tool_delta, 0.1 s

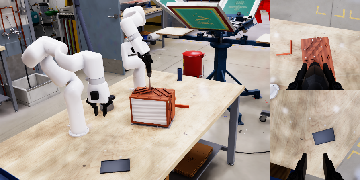R -209 617 1229, 0 100 0, 97 0 -23, 34. L 45 508 1641, 44 87 -23, -46 0 -89, 34. Camera 907, -3 39 92, 100 7 0

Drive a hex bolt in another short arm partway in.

L500500500500500500466
